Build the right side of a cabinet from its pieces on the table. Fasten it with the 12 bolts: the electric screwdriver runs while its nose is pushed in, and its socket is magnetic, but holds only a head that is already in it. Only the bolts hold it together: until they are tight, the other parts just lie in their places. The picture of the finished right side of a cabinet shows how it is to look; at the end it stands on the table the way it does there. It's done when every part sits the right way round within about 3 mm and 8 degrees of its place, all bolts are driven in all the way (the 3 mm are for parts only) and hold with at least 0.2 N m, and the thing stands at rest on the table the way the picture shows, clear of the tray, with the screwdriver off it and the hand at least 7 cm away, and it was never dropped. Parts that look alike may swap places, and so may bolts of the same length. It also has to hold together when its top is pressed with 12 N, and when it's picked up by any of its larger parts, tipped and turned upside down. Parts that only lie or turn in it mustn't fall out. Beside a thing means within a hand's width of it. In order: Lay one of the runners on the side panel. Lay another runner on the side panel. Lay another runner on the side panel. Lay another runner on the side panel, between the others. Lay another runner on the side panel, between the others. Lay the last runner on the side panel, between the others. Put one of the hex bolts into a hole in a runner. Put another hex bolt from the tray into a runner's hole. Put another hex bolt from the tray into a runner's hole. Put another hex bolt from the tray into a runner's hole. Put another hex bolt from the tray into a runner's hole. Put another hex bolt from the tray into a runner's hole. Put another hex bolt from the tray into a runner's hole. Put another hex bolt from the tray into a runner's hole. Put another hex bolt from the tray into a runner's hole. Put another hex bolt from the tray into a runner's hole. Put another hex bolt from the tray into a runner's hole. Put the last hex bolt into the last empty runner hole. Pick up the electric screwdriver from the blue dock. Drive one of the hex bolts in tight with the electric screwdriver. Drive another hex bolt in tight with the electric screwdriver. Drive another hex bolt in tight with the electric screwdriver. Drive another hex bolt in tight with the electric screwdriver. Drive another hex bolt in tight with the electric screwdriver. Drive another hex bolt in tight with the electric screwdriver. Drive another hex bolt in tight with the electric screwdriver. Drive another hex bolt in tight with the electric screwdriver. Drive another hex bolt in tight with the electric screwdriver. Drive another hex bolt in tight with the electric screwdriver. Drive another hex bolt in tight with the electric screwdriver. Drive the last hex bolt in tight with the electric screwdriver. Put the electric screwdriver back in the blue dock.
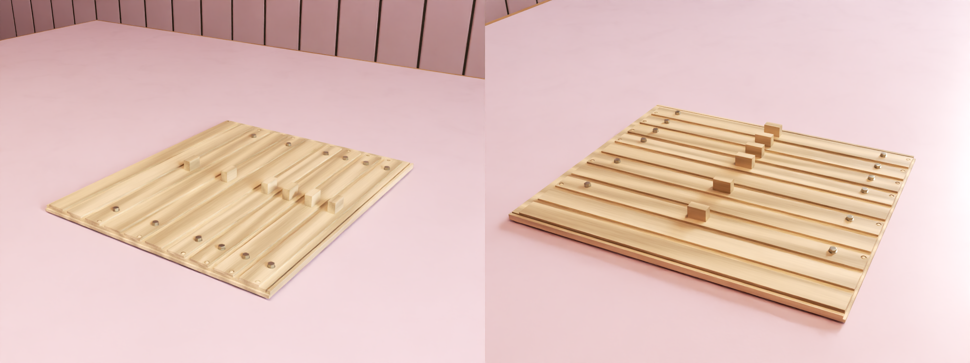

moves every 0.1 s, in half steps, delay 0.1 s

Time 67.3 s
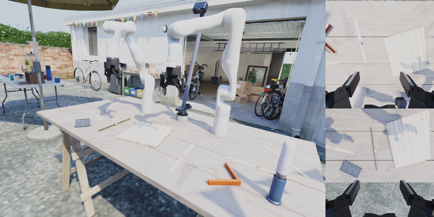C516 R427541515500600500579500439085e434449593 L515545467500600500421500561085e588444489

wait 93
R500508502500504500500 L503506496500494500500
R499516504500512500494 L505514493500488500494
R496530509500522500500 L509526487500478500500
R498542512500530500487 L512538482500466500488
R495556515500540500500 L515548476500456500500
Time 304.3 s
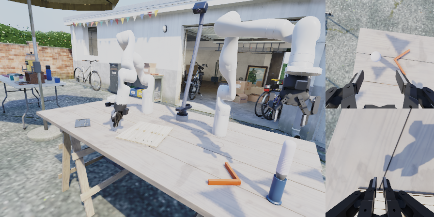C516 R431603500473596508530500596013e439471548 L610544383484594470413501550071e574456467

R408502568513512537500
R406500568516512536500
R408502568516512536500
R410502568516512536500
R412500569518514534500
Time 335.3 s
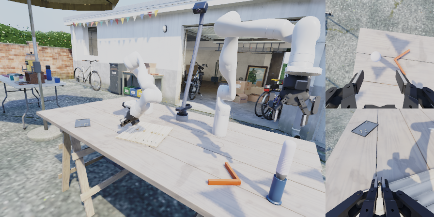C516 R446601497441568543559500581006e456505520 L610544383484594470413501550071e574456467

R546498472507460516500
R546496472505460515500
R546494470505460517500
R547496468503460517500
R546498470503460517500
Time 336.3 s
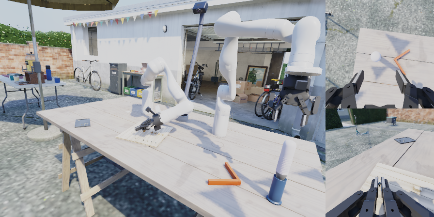C516 R469601483410544495495501600006e492511518 L610544383484594470413501550071e574456467

R507516495
R502512498
hold
hold
hold
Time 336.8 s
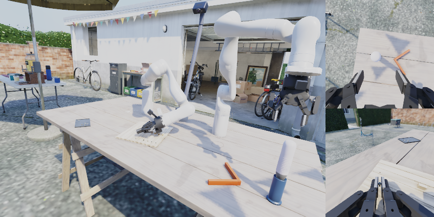C516 R470604482410543491491501600006e496514518 L610544383484594470413501550071e574456467

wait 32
R498500502
R490500500
R480500498
R464500497
R456504498
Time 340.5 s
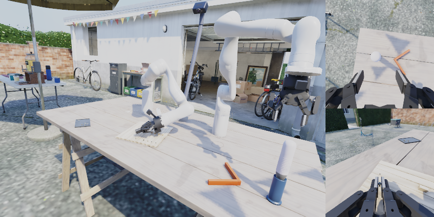C516 R468603482410543491491501600006e494513518 L610544383484594470413501550071e574456467

R452508497
R462510499
R472512499
R486512499
R494512501
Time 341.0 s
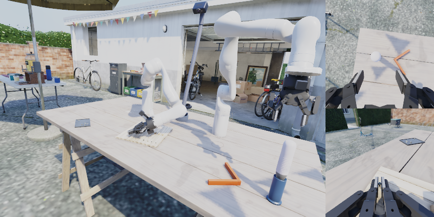C516 R458605481410543491491501600006e488512517 L610544383484594470413501550071e574456467

R498510502
R498506502
hold
R498500500
R498500498
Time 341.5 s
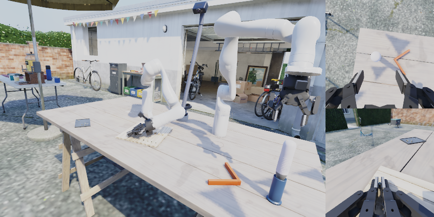C516 R457608481410543491491501600006e487514516 L610544383484594470413501550071e574456467

R498502498
hold
R502502498
hold
R504500501
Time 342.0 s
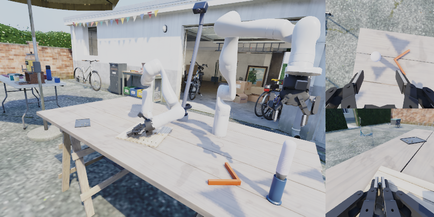C516 R457608481410543491491501600006e487514516 L610544383484594470413501550071e574456467

hold
R502500502
R500500502
R498500502
hold
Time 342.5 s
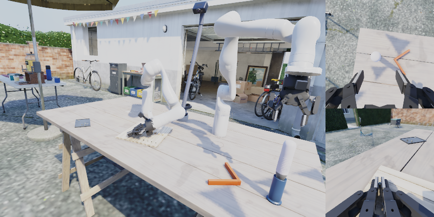C516 R457608481410543491491501600006e487514516 L610544383484594470413501550071e574456467

R498500498
hold
hold
hold
hold
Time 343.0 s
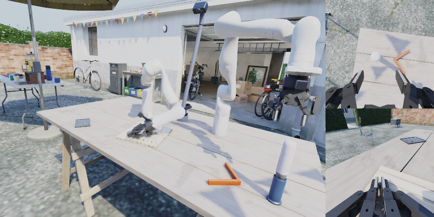C516 R457608481410543491491501600006e487514516 L610544383484594470413501550071e574456467

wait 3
R502502500
hold
R500502502
hold
R498502500
hold
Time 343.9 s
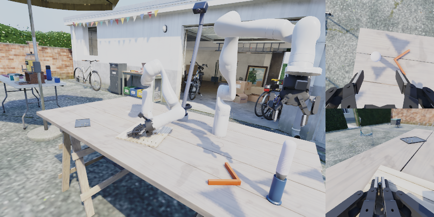C516 R457608481410543491491501600006e487514516 L610544383484594470413501550071e574456467

hold
hold
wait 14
R500502500
R500502500500500500515
R500502500500500500504
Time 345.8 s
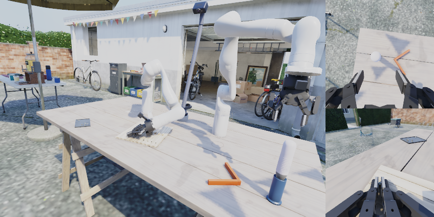C516 R457609481410543491491501600006e487514516 L610544383484594470413501550071e574456467

Re494504499
hold
hold
hold
R500498500
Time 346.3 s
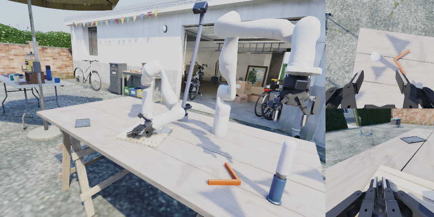C516 R457609481410543491491501600010e487515516 L610544383484594470413501550071e574456467

R500492500
R500484500
R498476502
R488472508501500496500
R475472516502498490500
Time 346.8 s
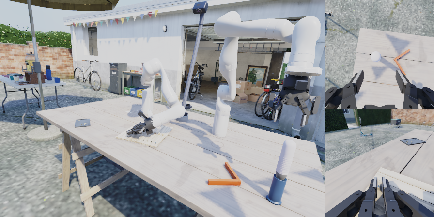C516 R456605481410543491491501600010e486513516 L610544383484594470413501550071e574456467

R455476524501496482500
R438486535501496476500
R425490543501496472500
R420496548502494466500e368418560
R413494551503494464500
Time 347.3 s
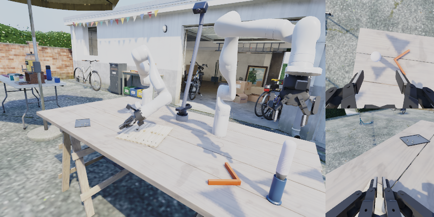C516 R441601489420559489487502599010e467495523 L610544383484594470413500550071e574456467

R413494553503494464500
R419494552503494464500
R419496550502496466500e381444610
R422496546502496468500
R429496541502496470500
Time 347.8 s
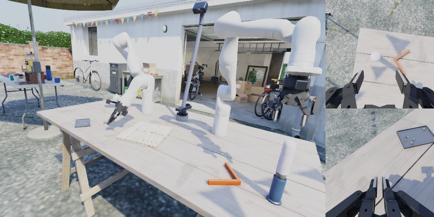C516 R419600502443581487483503598010e433476546 L610544383484594470413500550071e574456467

R436496539501496472500
R440498537503496474500
R440498535503496476500e434496587
R445498530502498478500
R447498531502498480500
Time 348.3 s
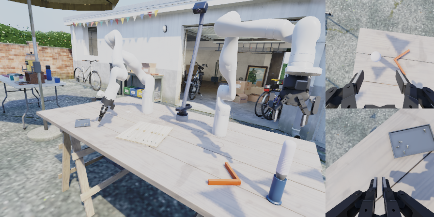C516 R402599512464592488480505598010e413470571 L610544383484594470413500550071e574456467

R452498529502498480500
R450498529502498480500
R454498528502498480500
R452500529502498480500
R449502531502498480500
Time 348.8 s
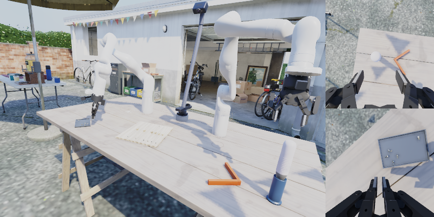C516 R389599519481598490479506598010e399474589 L610544383484594470413500550071e574456467

R445502532502498478500
R447502531502496478500
R452504529504496480500
R458508527503498482500
R468512518503500486500
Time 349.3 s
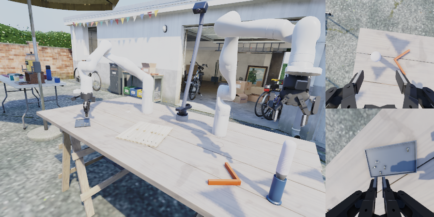C516 R376599527500600492477508597010e387485603 L610544383484594470413501550071e574456467

R481514513
R496510501
R496504501500500500500
hold
R500500500
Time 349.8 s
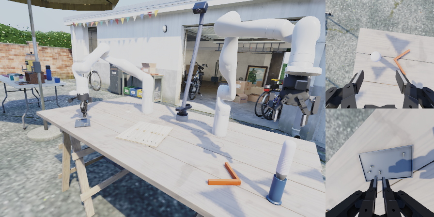C516 R372602529505600493478508597010e383491605 L610544383484594470413501550071e574456467

hold
hold
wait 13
R500502500
R498506498
R494516497500498500500
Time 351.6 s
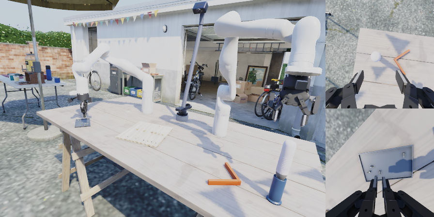C516 R372602529505600493478508597010e383491605 L610544383484594470413501550071e574456467

R491526494
R489534494500498500500
R493534495
R496532497502498500500
R498522498
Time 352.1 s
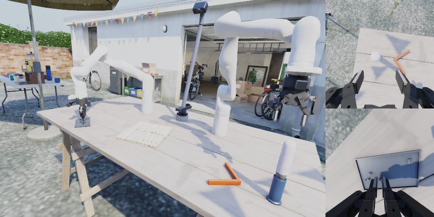C516 R370609528505600493476508597010e380496603 L610544383484594470413501550071e574456467

R501514496
R498508500
R500504500
R500502500500500500490
hold
